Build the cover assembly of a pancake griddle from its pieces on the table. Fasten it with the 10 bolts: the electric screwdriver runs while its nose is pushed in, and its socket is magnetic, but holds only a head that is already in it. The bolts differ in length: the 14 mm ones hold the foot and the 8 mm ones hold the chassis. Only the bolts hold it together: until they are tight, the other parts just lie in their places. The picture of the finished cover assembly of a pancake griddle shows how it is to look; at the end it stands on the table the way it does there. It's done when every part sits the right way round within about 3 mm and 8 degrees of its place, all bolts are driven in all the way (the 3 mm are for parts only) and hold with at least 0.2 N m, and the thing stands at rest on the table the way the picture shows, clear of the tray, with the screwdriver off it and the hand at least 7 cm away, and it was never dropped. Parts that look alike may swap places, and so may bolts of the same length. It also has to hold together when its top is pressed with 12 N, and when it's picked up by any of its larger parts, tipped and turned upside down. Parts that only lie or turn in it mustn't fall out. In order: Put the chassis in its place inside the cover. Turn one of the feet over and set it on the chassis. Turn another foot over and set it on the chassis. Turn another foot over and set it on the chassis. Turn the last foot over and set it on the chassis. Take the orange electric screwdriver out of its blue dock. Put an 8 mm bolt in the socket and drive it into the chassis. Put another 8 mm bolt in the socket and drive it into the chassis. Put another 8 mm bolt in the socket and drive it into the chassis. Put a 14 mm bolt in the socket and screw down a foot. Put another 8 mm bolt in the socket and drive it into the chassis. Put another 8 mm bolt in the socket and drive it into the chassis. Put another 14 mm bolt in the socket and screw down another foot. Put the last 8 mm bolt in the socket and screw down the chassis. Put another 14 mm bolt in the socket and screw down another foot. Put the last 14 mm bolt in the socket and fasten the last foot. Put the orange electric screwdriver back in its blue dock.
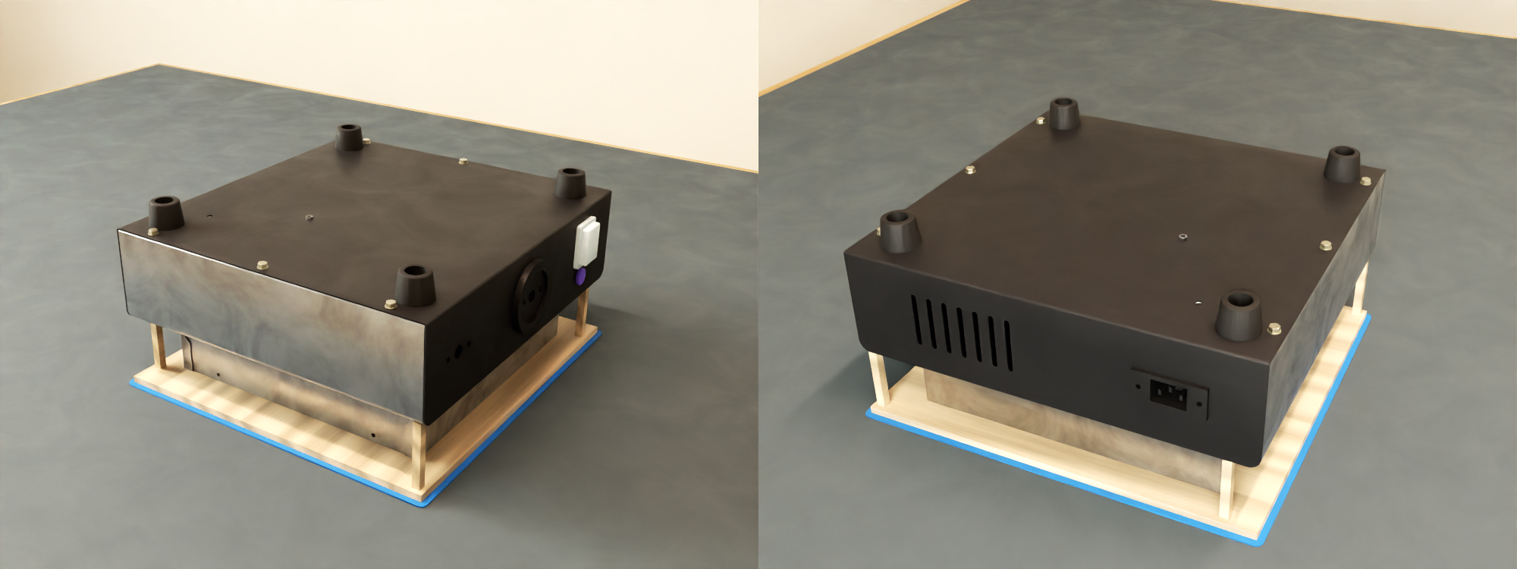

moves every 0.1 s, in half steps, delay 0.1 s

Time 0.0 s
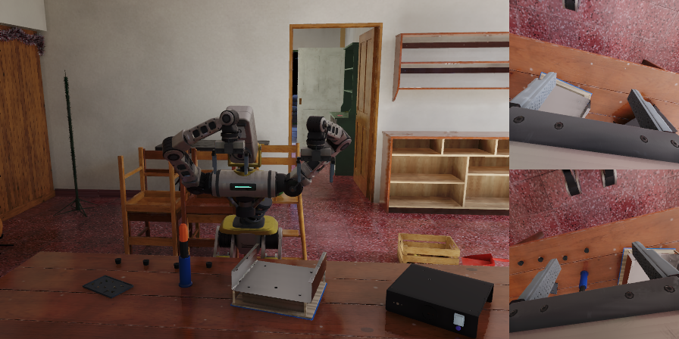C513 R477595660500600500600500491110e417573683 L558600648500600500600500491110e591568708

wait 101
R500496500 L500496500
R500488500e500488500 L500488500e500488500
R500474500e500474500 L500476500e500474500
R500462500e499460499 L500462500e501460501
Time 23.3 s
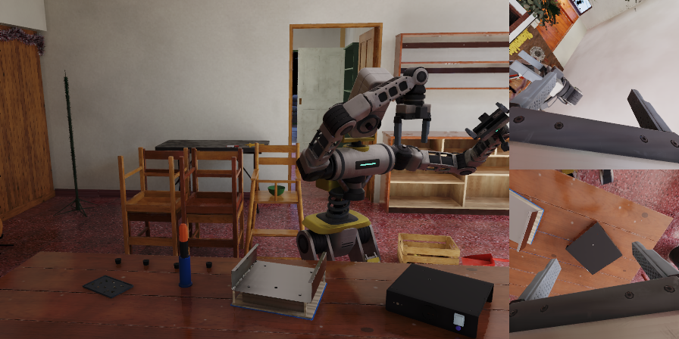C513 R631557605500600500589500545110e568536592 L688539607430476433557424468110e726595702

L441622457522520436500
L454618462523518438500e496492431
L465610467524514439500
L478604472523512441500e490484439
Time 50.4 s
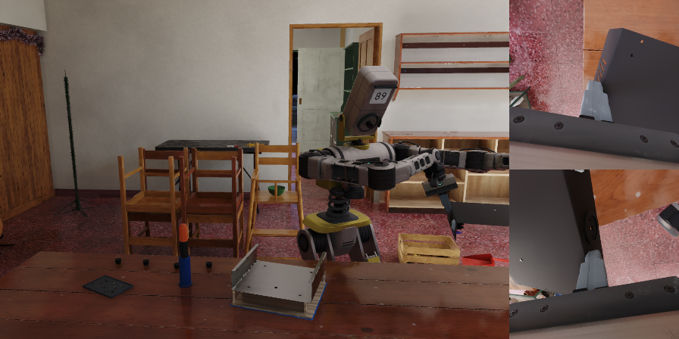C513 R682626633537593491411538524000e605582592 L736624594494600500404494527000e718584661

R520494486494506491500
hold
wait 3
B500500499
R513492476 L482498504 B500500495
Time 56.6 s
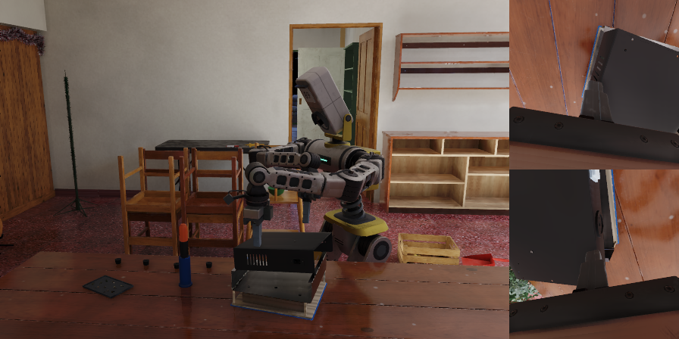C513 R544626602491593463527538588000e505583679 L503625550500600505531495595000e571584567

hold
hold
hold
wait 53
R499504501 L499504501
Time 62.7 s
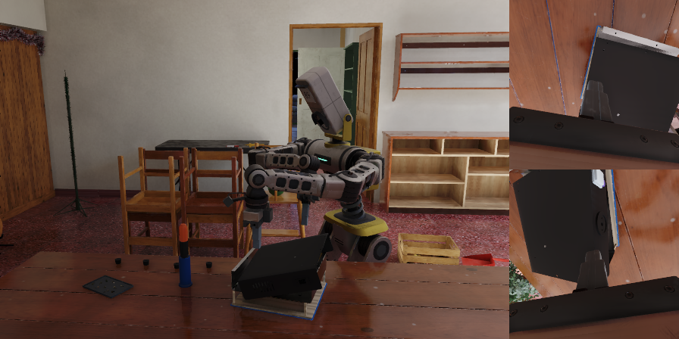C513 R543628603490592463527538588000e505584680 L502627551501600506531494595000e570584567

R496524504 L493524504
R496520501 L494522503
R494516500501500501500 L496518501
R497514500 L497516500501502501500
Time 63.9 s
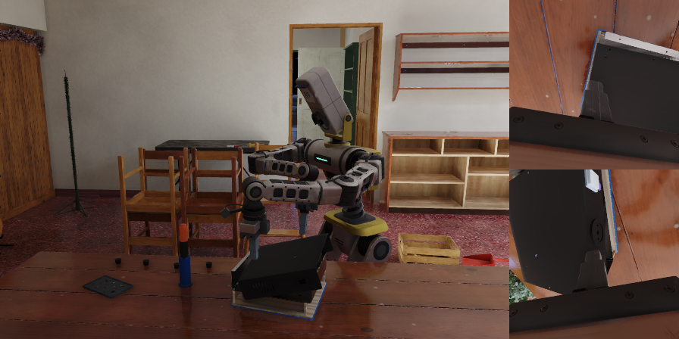C513 R542636603489592464528538588000e504588680 L500635550500600506532494595000e569588568

R500502500
R501504501 L501502501
R501506501 L501506501
R500506500 L501506501
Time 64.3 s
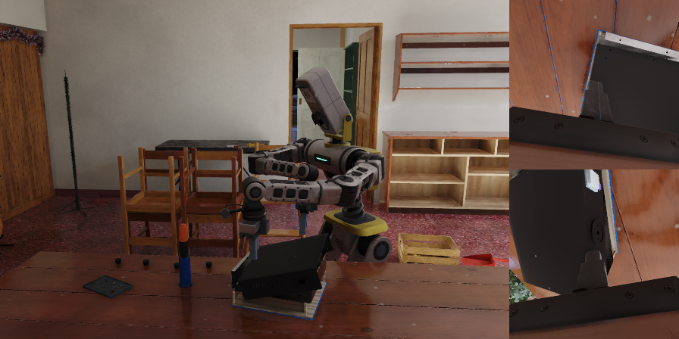C513 R542637602489592463528538588000e505588680 L500636551500600506532494594000e568588568

R500504500 L501506501
R499502501
hold
hold
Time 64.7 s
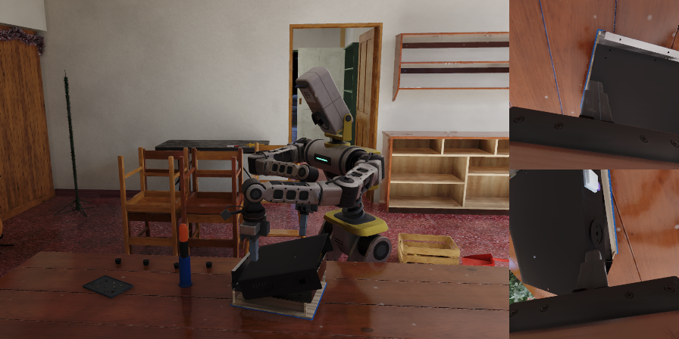C513 R542637603489592463528538588000e504589680 L500637551500600506532494594000e569589568

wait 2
R500502500
R500508500 L500506500
R500516497 L500512500
R500526497 L499524499
R501534501 L500534497
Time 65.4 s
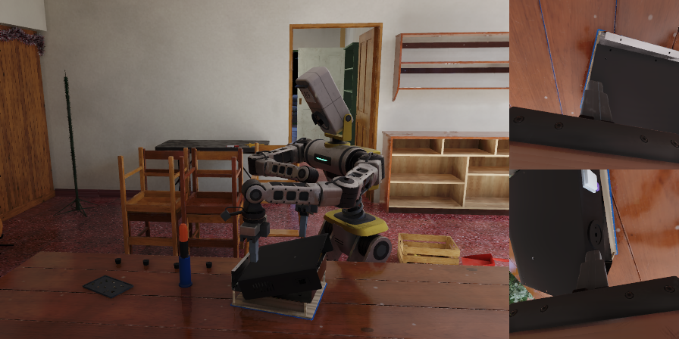C513 R542639602489592463528538588000e505589680 L500638551500600506532494595000e569589568

R501536501 L500538500
R500534500 L500536500
R500536500 L499532501
R500544500 L499528499
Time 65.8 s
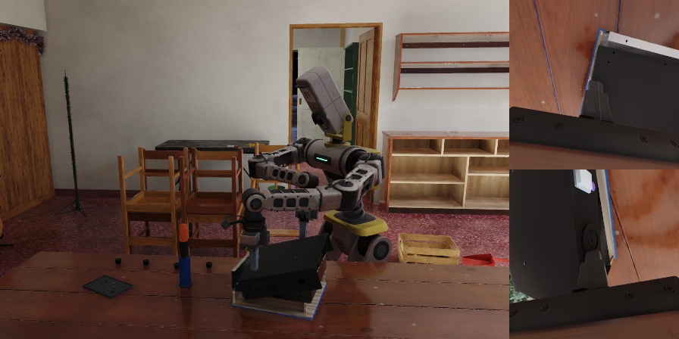C513 R542644603488592462528539588000e505592681 L500645551500600506532494595000e569592569

R500548500 L499522496
R500552500 L499518496
R499554499 L499514496
R497518494 L500508497
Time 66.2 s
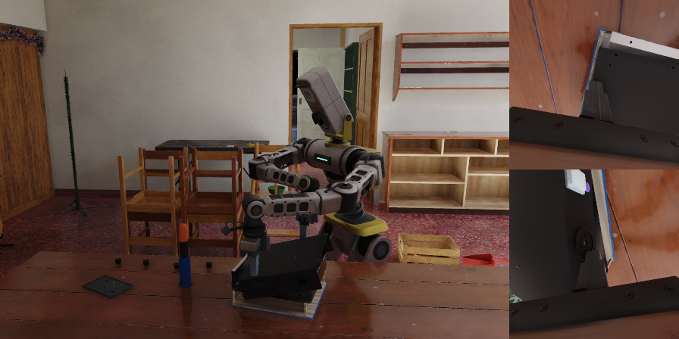C513 R542649603488592463527539588000e505595681 L500650551500600506532494594000e569595569

hold
hold
hold
hold
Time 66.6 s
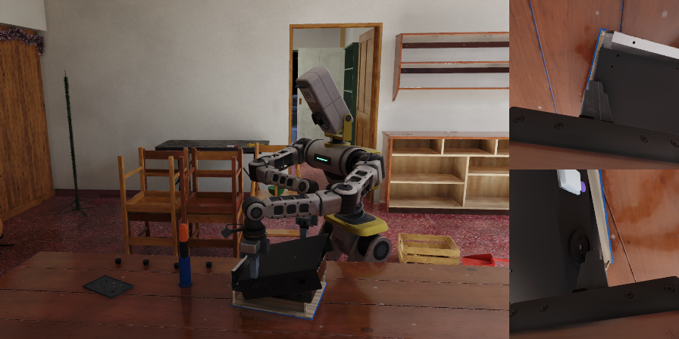C513 R542651603489592463528538588000e505596681 L500650551500600506532494594000e569595569

hold
hold
hold
hold
hold
hold
hold
hold
hold
hold
hold
hold
hold
hold
hold
R496508493
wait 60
R497506494
R499506496 L497504497
R500506497
R504506499 L496502496
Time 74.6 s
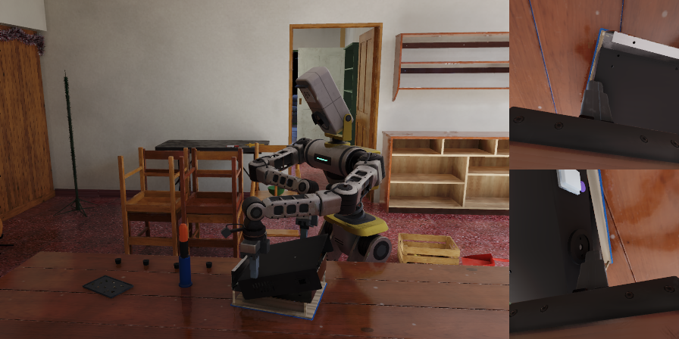C513 R542651603489592464528538588000e505596681 L500650550500600506532494595000e569595569

R507504501
R510500504 L496502496
R510496507 L499500496
R508496506 L499500496
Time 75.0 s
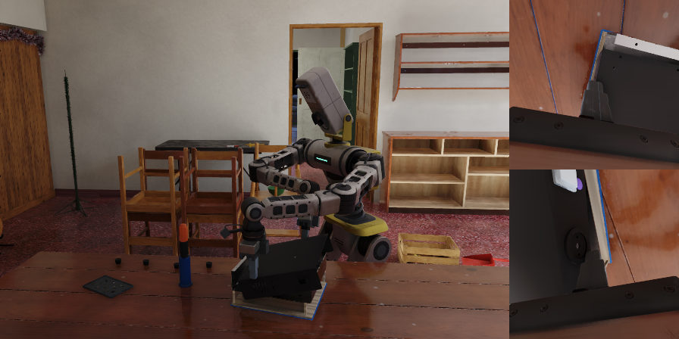C513 R544652604489592464528538588000e505596681 L499651550500600506532494595000e568595569

R507494507 L497498494
R507494510 L494498491
R506496511 L494498489
R504498513 L496498487
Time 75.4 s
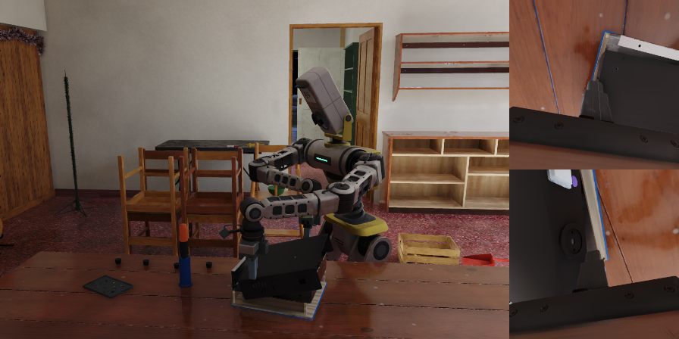C513 R545651606489592463528538588000e505596681 L499650548500600506532494595000e566594570

R504498510 L497498489
R501498507 L497500492
hold
hold
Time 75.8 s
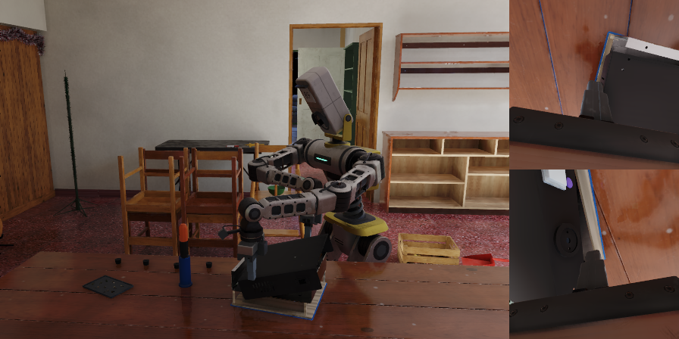C513 R546650608489592463528538588000e504596682 L498650546500600506532494594000e564593572

hold
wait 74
R500498500
R500494497499502493500 L504502499503500500500
R499488496497502486500 L508506497507498501500
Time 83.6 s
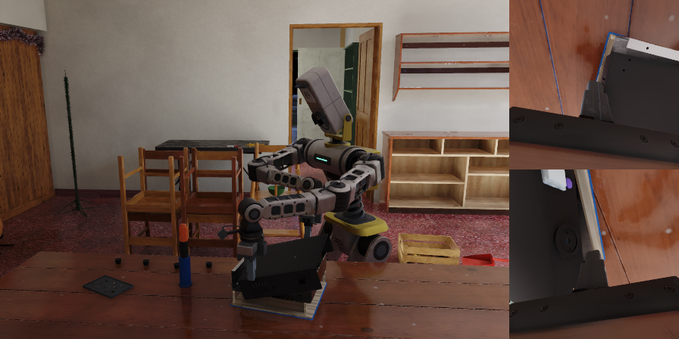C513 R546650608489592464528538588000e504596682 L498650546500600506532494594000e564593572

R496482493496502479500 L516510496510498501500
R494476491496500473500 L520512494513498501500
R494472489494502469500 L520512494514498500500
R496474487494502472500 L518512496514498500500
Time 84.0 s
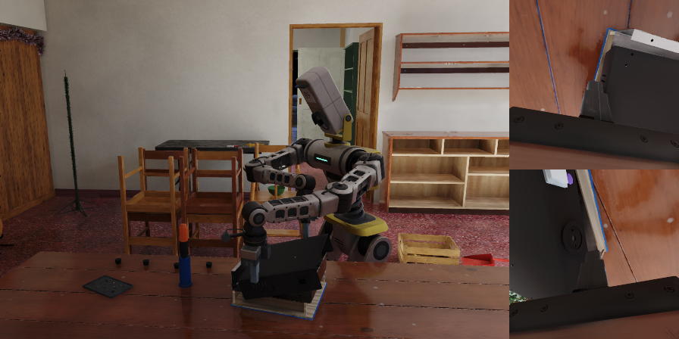C513 R546646606502592461534536587000e501597686 L501652545499599513531488594000e566595571

R496480487496502476500 L516508501513498501500
R494486489497500483500 L514506503508498500500
R493492487497500492500 L510502507
R493498484 L506500511
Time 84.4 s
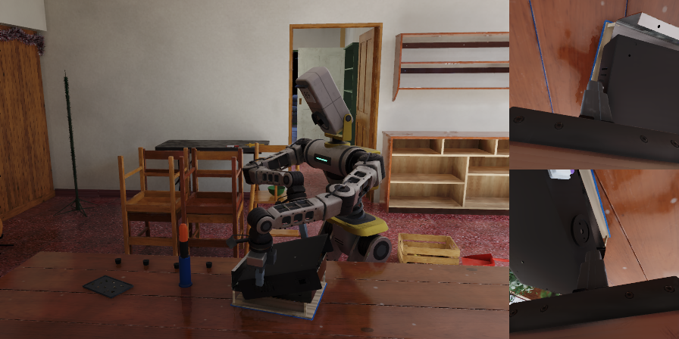C513 R545642604518589458541532585000e499600689 L505654545499598522530480593000e567596570

R496502487 L506498511
R494504489 L506498511501500501500
R493504490 L508496514
R492504489 L510496518
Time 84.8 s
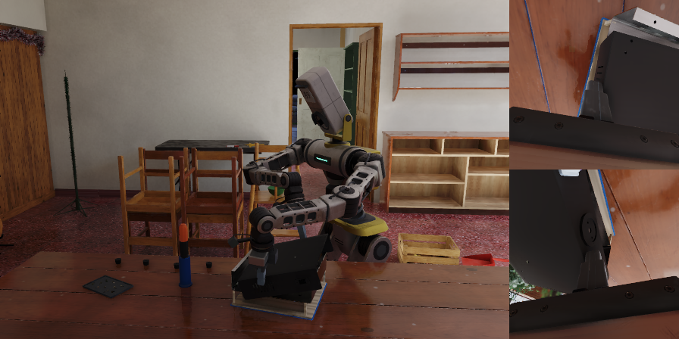C513 R543642601519589458542532585000e500600688 L505654547498598521529480593000e571597568

R490504484 L511496520
R490504484 L511496520
R489504486
hold
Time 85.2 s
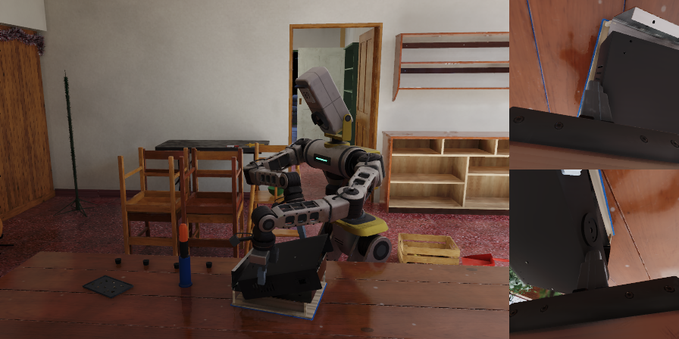C513 R543642601520589459541530586000e501600688 L505654547496598519529483594000e573597567

hold
L513496521
hold
hold
hold
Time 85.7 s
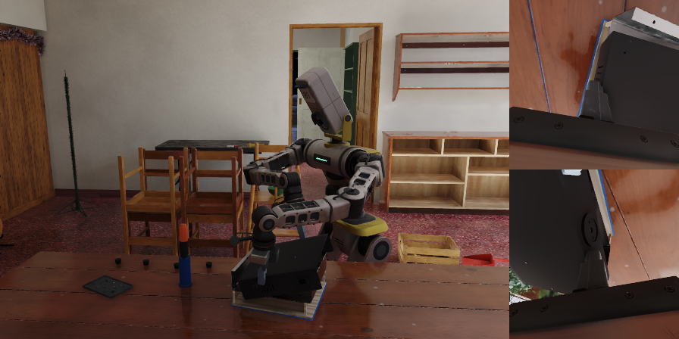C513 R543642601521589460541530586000e501600687 L505654547496598519528483594000e574597567

hold
L513494521
L510492521507504496500
R489502486 L510488521
R489500486493506504500 L511484520504506496500
R490498484490506504500e497494503 L510478518504506496500
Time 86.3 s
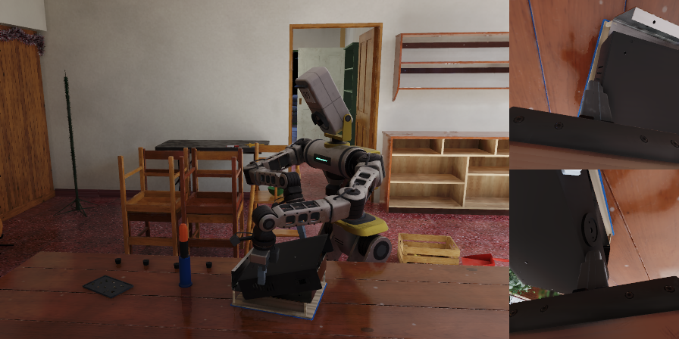C513 R543642601521589460541529586000e501600687 L505654547496598518529484595000e574597566

R490496484489506506500 L508472520504506496500
L508468520504506499500
R489494483490506507500 L506466520504506499500
R485492482489506508500 L503474520504504499500
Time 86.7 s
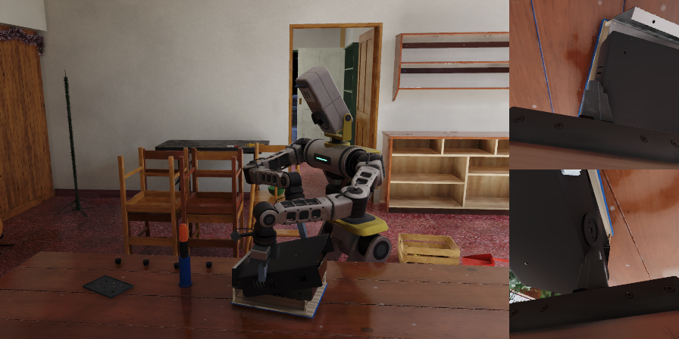C513 R544642601520589458541531586000e500599688 L506651547495599515530487594000e576596566

R483492483487506507500 L501478521504504499500
L504480518504504499500
R480490486490506507500 L504480518504506499500
hold
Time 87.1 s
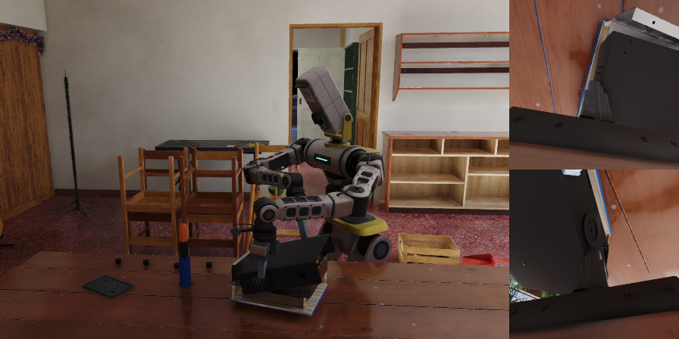C513 R545642601518588456541534584000e500600688 L505648547494599513531490594000e577595565

hold
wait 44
L507492518
R480490486493506504500 L506494520510502496500
R480490486494506503500 L507498518
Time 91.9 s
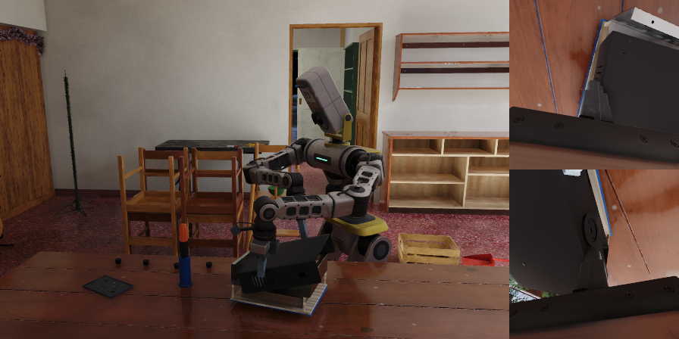C513 R545642601518588455541535584000e500600688 L505648547494599512532490594000e577595565

R480492486494504503500 L506500520510502493500
R480494486494504503500 L507502518510502493500
R480494489496504501500 L508502520
R480496489497504503500 L510504518511502494500
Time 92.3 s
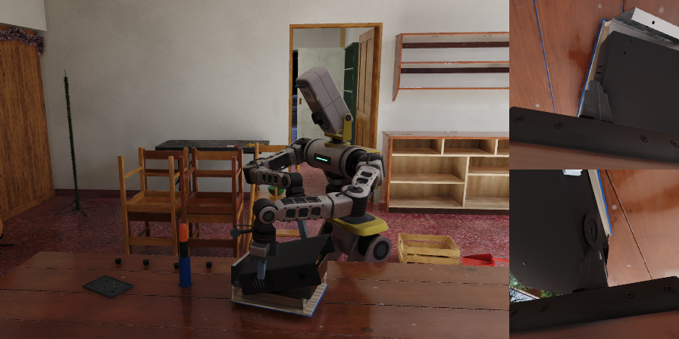C513 R544642600519588456541534585000e500600688 L505649547495599514531488594000e576595565

R480496489497504503500 L510504518
R480498489 L508502520510502493500
R480498489497506503500 L507500521
R480500489 L504500524511504494500
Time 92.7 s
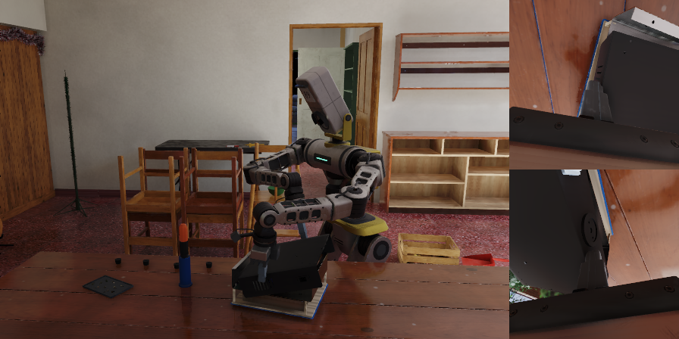C513 R544642600520588457541532586000e500600688 L506651546495599516529486595000e575596566

R482500487499504504500 L504500524
L506500525
L508500523509504494500
L511500523510504493500
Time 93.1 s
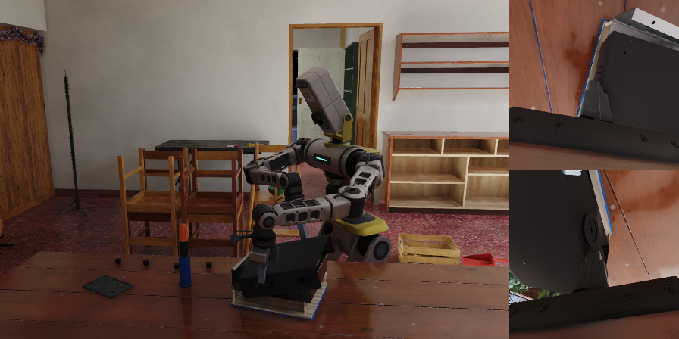C513 R544642600521589459541530586000e501599687 L505652547496598517529485594000e574596566

hold
R482502490496506504500
hold
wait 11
R483500489497504506500
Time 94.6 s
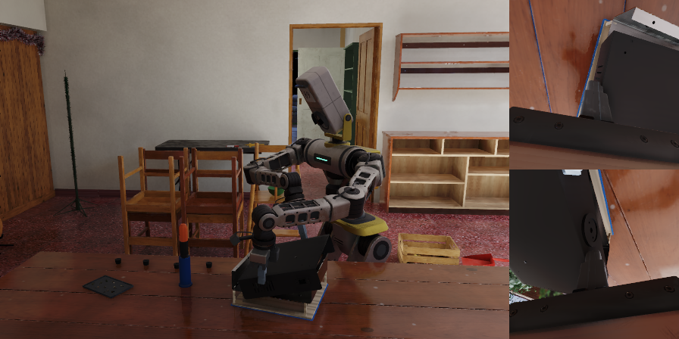C513 R544642600521589459541530586000e501600687 L506653547496598518529484594000e574596567

L508496523
hold
hold
hold
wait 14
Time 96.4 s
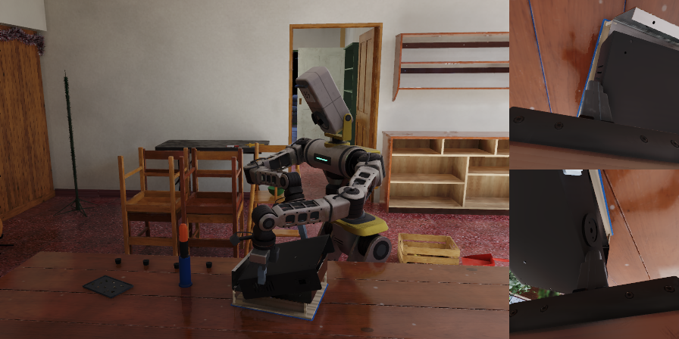C513 R544642600521589460541529587000e501599687 L506653547496598518529484594000e574596567

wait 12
R482502490
R483502491
R483504491 L508496523507504496500
R482506490493506504500
L508496523507504496500
R483508491 L507496524
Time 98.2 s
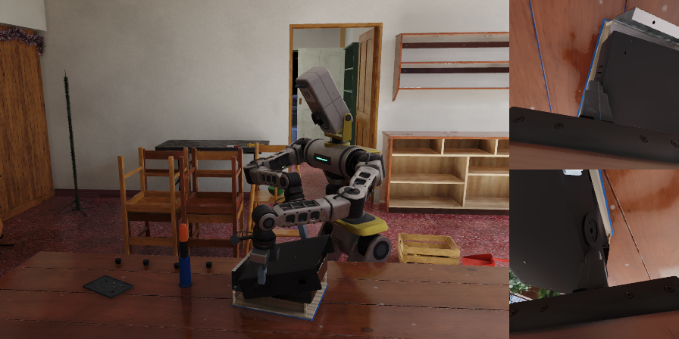C513 R544642600521589459541530586000e501600687 L506653547496598518529484594000e574596566

R482510493494504506500 L507496524507504496500
L507496524506504497500
R483512491
R483514491497506506500 L507496524507502496500
